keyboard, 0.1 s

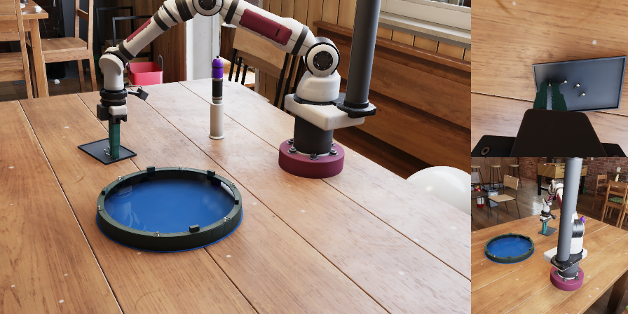R -304 570 1277, -5 100 -3, -54 0 84, 6. Camera 585, 1 41 91, 100 -3 0

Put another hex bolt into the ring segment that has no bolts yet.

> r1 x6
